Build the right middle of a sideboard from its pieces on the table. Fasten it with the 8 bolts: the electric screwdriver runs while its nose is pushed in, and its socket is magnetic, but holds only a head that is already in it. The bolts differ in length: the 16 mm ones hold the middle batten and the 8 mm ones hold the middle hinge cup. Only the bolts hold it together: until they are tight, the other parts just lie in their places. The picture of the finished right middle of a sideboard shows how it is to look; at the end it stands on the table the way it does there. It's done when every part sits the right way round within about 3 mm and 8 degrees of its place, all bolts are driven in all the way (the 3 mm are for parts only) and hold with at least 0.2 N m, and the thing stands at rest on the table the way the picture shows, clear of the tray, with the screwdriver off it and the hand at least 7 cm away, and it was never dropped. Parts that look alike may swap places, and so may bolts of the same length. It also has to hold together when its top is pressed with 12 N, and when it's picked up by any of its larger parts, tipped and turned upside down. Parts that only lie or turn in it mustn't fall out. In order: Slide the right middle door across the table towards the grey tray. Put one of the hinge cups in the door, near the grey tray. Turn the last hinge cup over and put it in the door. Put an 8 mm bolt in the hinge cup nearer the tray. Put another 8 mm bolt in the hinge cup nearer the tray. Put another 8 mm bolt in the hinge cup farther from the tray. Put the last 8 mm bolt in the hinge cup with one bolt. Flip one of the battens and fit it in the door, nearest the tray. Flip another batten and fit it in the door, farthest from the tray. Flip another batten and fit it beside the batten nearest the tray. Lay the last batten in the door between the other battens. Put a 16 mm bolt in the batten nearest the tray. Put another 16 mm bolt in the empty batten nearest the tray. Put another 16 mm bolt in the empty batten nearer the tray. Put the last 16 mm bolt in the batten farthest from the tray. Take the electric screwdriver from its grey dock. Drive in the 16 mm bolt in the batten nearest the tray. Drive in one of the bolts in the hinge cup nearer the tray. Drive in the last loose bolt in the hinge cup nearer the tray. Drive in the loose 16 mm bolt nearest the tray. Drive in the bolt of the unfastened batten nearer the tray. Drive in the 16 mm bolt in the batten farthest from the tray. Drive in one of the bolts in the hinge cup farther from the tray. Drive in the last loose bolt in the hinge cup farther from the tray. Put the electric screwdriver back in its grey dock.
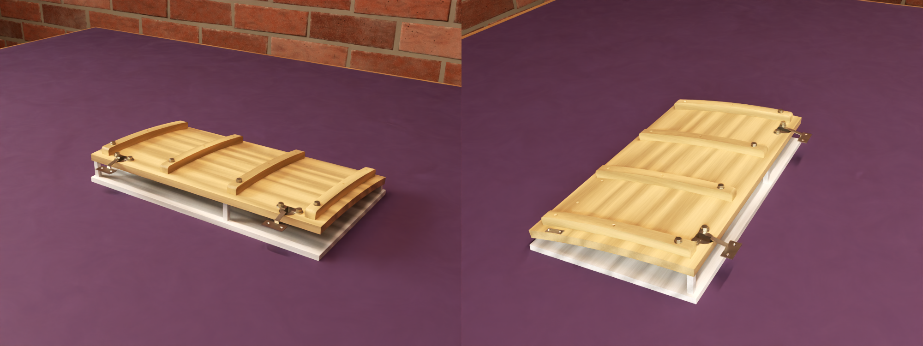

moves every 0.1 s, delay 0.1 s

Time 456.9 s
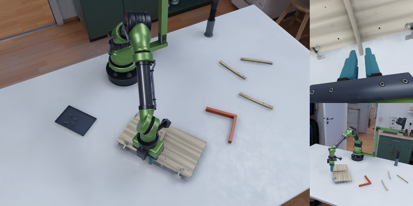C554 R491728352498600498584500446020e484633420

R499510500
hold
R500501500500500500480
hold
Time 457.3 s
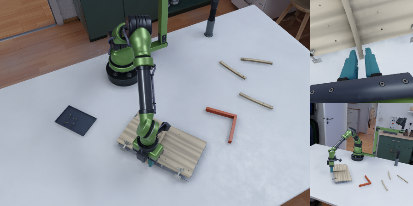C554 R490731352498600498584500446020e485634419

hold
hold
hold
hold
hold
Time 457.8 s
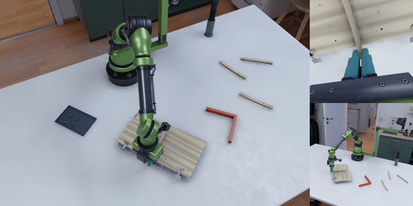C554 R490731352498600498584500446009e485634419

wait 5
R500499500
R500498500499500499500
R500497500497500495500
R501498499495499491500
R502499499493499485500
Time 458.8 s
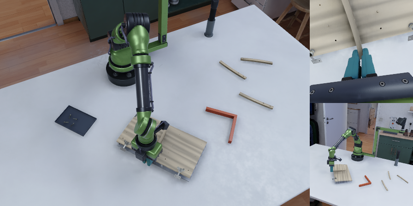C554 R491730351505600493585492447009e481631421

R502499500490499480500
R502500500488499476500
R502500499487499474500
R502499499487500474500
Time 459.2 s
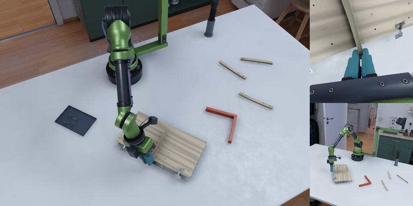C554 R492730351539589477576455453009e463627422

R501498500487500474500
R501499500488500476500
R500499499489500479500e455518494
R500500499492500485500
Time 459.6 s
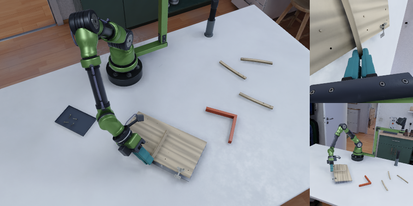C554 R492730351566564462554424464009e440632420

R500502499495500491500e486511494
R500503499497500495500
Re503502497
R500501500
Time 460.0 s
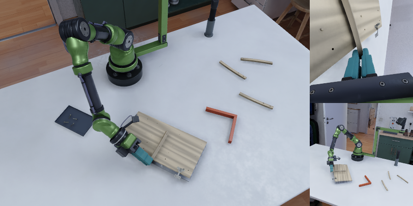C554 R492731351572556459546417469009e436636418

hold
hold
hold
R500500500500500500518
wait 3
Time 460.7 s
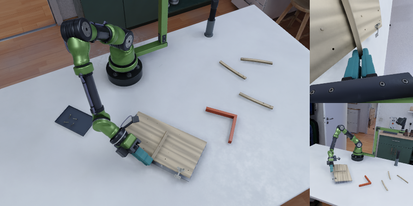C554 R492731351572556459547417469009e437635418

hold
hold
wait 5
Re507498499
hold
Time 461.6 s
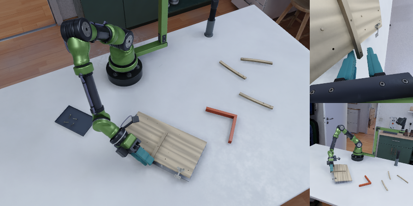C554 R492731351572556459546417468027e438635418

R500500500
hold
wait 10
R499499500
R497497500
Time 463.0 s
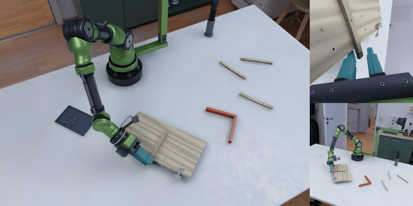C554 R492731351572556459546417468027e438635418

R495494500
R494491501500500500504
R494487502501500502500
R495482502502500504507
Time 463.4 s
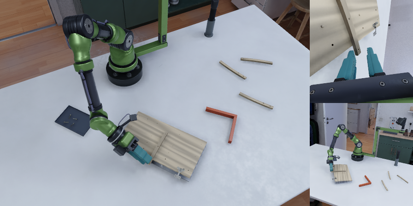C554 R489727351571557459548418468027e440632421

R500481503506499509500
R504482504509498516515
R507486505512497522500
R509490507515497527508
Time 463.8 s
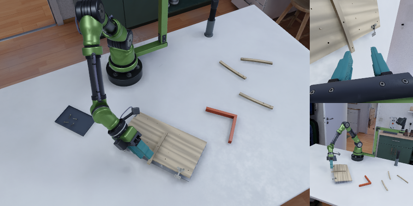C554 R491719353557576470565436460042e454623428

R509495508516498530500
R507499509515499531506
R505503508513499528500
R503504507511499524500
